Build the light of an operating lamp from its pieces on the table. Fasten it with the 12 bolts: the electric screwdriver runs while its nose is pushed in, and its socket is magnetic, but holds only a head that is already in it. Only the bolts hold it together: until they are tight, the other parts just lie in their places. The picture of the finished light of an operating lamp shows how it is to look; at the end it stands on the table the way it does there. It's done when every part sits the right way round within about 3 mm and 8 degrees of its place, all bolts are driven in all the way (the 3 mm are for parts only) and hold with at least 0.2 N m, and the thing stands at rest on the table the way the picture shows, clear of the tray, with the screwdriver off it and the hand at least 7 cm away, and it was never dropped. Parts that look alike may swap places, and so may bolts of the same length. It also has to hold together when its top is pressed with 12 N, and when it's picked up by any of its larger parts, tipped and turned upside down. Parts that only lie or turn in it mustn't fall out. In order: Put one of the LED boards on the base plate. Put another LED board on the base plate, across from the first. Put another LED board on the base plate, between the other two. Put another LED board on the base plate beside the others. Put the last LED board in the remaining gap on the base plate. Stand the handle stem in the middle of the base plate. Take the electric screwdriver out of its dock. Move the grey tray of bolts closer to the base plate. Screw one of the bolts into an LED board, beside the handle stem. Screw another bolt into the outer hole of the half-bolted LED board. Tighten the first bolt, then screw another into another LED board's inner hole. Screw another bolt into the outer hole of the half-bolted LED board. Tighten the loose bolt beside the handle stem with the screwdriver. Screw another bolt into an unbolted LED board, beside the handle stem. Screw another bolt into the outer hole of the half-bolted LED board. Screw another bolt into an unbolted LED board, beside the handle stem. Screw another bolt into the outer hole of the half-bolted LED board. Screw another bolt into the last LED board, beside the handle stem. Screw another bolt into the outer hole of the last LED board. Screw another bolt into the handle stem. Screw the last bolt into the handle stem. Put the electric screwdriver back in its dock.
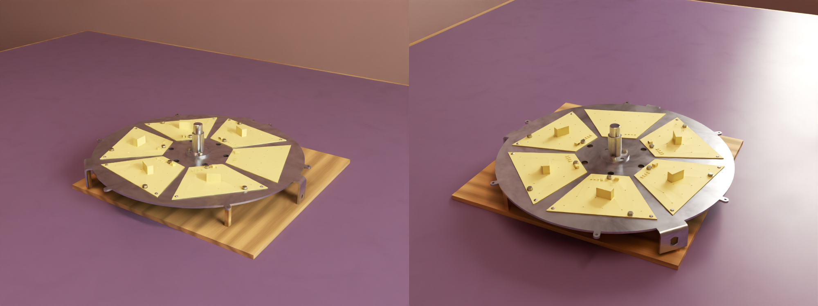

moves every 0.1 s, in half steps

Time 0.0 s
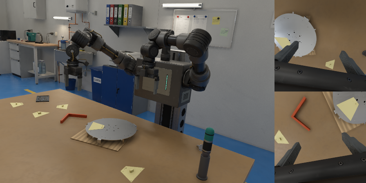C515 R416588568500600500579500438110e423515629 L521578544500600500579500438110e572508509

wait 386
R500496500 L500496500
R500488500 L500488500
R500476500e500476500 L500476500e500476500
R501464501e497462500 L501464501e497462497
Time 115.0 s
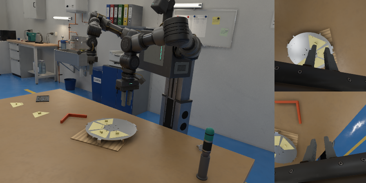C515 R428579637500600501483499599022e423486693 L498588515498600500423498437022e545496483

L558444471e570448490
L542456477
L526472487e534472501
L511486495
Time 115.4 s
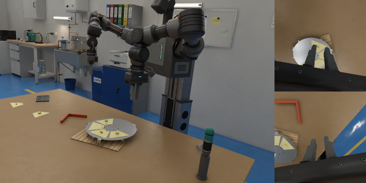C515 R428578637499600501483499599022e423486693 L507579511498600500423498437022e557489481

hold
hold
hold
hold
hold
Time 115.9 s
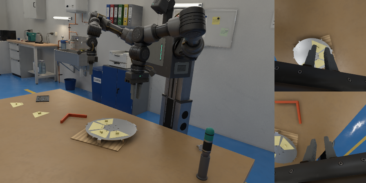C515 R428578637499600501483499599022e424486693 L507579510499600500422499437022e557488481

L500500500
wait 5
R500500497 L501500499 B500500504
R500500492500498500500 L509500497500498500500 B500500510
R501500480500496500500 L517500492500496500500 B500500518
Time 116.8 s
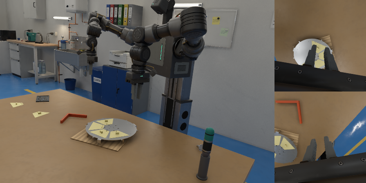C515 R428579635500600500482500598022e423486691 L509579510499600500423499436022e559488481

R501500472500494500500 L529500487500494500500 B500500526
R503498465500492500500 L534500484500492500500 B500500534
R504498463500492500500 L536500488501492501500 B500500540
R505498465500492500500 L533500491501492501500 B500500547
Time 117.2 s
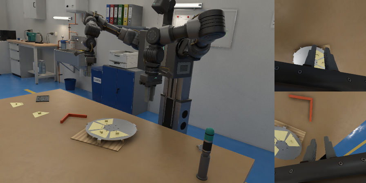C515 R428578617500600500469500595022e418486673 L526579504499600500433499426022e580489481

R505500468500494500500 L531500493500494500500 B500500553
R505500468500494500500 L533500494499494499500 B500500560
R508500471500494500500 L531500495500494500500 B500500565
R509500472500494500500 L530500497500494500500 B500500571
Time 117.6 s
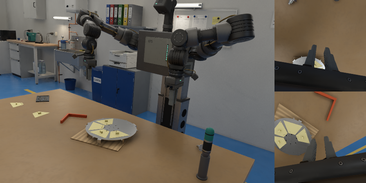C515 R435579589500600500449500586022e415486642 L554579499499600499450499413022e612490486

R511498476500494500500 L528500498500494500500 B500500574
R509498480500494500500 L524500502500494500500 B500500578
R509500483 L521500505500494500500 B500500582
R509500486499496501500 L518500505 B500500584
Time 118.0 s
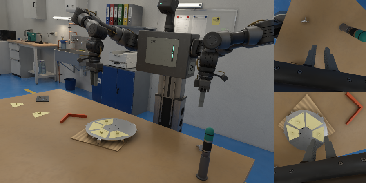C515 R447579562500600501431499572022e418485605 L584579501499600499471499404022e648491503

R509500489 L514500503500498500500 B500500585
R507498490500496500500 L511498503500498500500 B500500588
R507498493500498500500 L510498505 B500500587
R504500496 L507498504 B500500590
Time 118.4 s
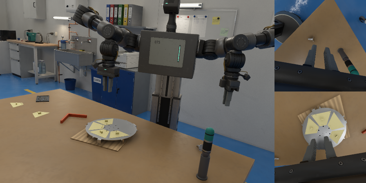C515 R470579534499600500414499551022e431485569 L618579512499600499498499400022e679492530

R504500499 B500500588
R501500501 B500500587
R496498504 L496500498 B500500583
R491500505 L492500497 B500500582
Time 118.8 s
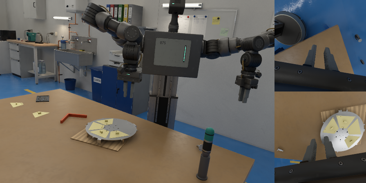C515 R502579513499600500403499525022e452485538 L650579533499600499526499403022e701492563

R489500505500502500500e494494505 L490500493500502500500 B500500577
R484500507500504500500 L489498491 B500500573
R481500506500504500500 L488498487500504500500 B500500570
R481500506500504500500 L488500487500504500500 B500500565
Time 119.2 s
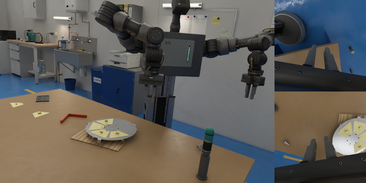C515 R526579504499600500400499506022e472485518 L668579553500600499545499411022e711492593

R479500506500504500500 L486500483500506500500 B500500557
R474500505500506500500 L484500480501506499500 B500500552
R470500506500506500500 L484498477501506499500e484486468 B500500546
R472500505500506500500 L482498475500506500500 B500500538
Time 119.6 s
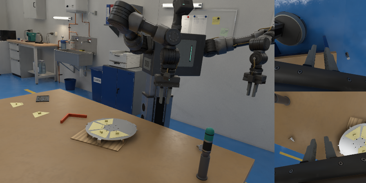C515 R541579501499600500400499495022e486485506 L676579565500600499554499416022e714490611

R469500505500506500500 L483498473500506500500 B500500532
R467500506500508500500 L483500473500506500500 B500500524
R466500505500508500500 L484500471499506499500 B500500517
R463500504500508500500 L483500470499508499500 B500500509
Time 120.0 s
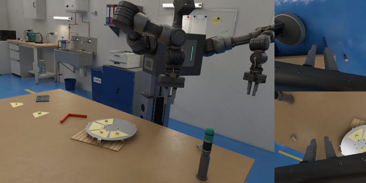C515 R546579500499600500400499491022e490486502 L678579570500600499558499418022e713489616

R465500503500508500500 L481500468500508500500 B498500503
R467500503500506500500 L484498471500508500500 B491500500
R476500503500504500500 L487498480 B481500499
R483496508 L490498493 B470500499
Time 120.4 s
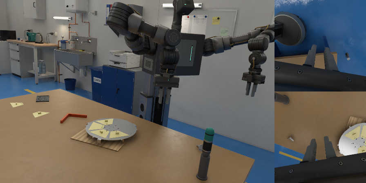C515 R539579503499600500400499495022e483486506 L674579567500600499554499416022e709488615

B460500499
B451500500
B445500500
B439500500
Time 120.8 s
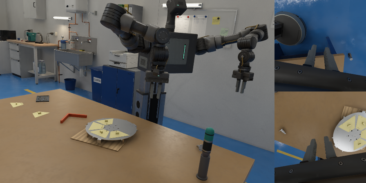C515 R530578522499600500400499495022e474486524 L666579585500600499554499416022e700488631

B434500500
B430500500
B428500500
B428500499
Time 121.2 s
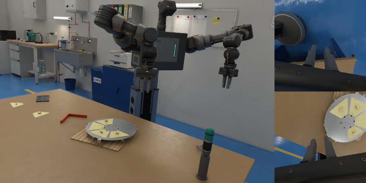C515 R518579547499600500400499495022e461486550 L653579611500600499554499416022e688488657

B431500500
R502502496500502500500 B434500500
B439500500
B445500499
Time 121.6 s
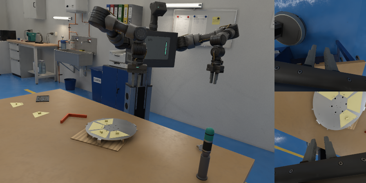C515 R506578573499600499400499496022e450486575 L641579636500600499554499416022e676488682

B453500500
B462500500
B470500500
B481500500
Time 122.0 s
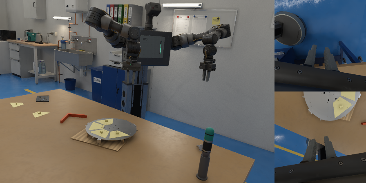C515 R498578588499600499400499496022e442486590 L634578652501600498554498416022e669488697

B491500501
R507502496500498500500 L506502500 B498500507
R521502494500496500500 L511502512501498501500 B501500521
R543502496500490500500 L522500535501492501500 B501500539
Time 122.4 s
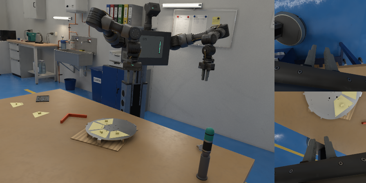C515 R501579589500600499400500492022e445486590 L635579656501600499556499417022e669489704

R564498498501486501500e563490491 L532500558499486501500 B500500555
R574496502500486500500 L533502568499484501500e519506570 B500500565
R563494506499488501500 L526500563500488500500 B500500571
R544498506500490500500 L511498544500492500500 B500500572
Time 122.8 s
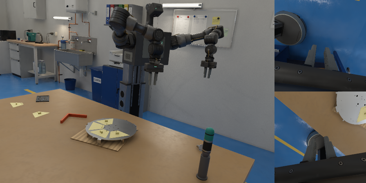C515 R538578590499600499406499467022e482485579 L649579690500600499576499435022e672490743

R518502502 L501498521 B500500568
R497502497 L494498500 B500500560
R479500492499504499500 L494498479501504499500 B500500549
R464500487499508499500 L494500462501508499500 B500500534
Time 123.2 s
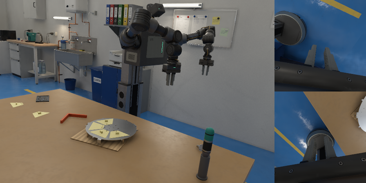C515 R562579595499600499414499449022e510485576 L652579715501600499587499450022e665490772

R447500481500512500500 L496500443500512500500 B500500516
R434502477501514499500 L494498432500514500500 B496500504
R436502478501514499500 L492498433500514500500 B486500499
R449500487500510500500 L490496452 B473500499
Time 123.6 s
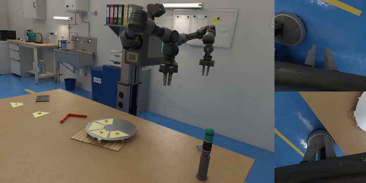C515 R556579594500600500412499453022e500486574 L651579710500600499584499446022e663489766

R470494500499506501500 L491496481499504499500 B462500499
R484492509 L491496503499502499500 B452500500
B443500500
B437500500
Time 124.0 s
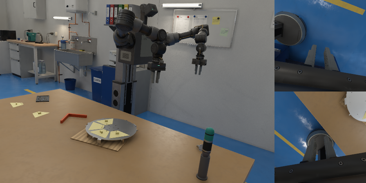C515 R536578606499600499410499456022e483486586 L635579718500600499583499444022e649488774

L499498499 B433500500
B432500500
B434500500
B436500500
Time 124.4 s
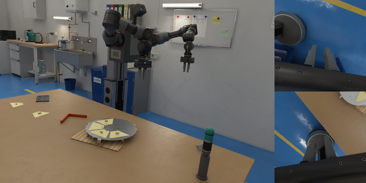C515 R517579622499600499410499456022e462486604 L616579734501600499583499444022e628488793

B441500500
B448500500
B459500500
B469500500
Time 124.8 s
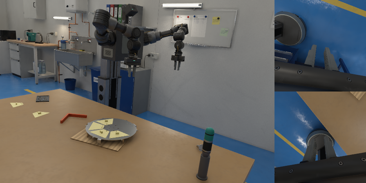C515 R499578638499600499410499456022e446486619 L598578750501600499583499444022e612488807

B481500500
B492500498
R499502496500502500500 L505504490 B500500491
R485502492500504500500 L501502477500504500500 B501500479
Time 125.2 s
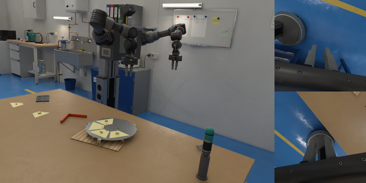C515 R493578642499600499410499457022e441486622 L594579753501600499582499443022e608488809

R464502487501508499500 L494500459500508500500e496490460 B500500464
R444500490501512499500 L483496447500512500500 B500500452
R434500491501512499500e438502501 L479494443501512499500 B501500441
R441500495500512500500 L479498446500512500500 B500500432
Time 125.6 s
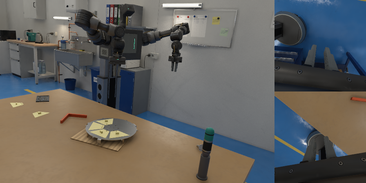C515 R467579638500600500403500476022e412488626 L588579728500600499570499428022e610487781

R452500498500510500500 L486500453500512500500 B500500425
R463498504499508501500 L487502466500510500500 B500500422
R473498506500506500500 L487500480 B500500422
R483500505 L489500488 B500500422
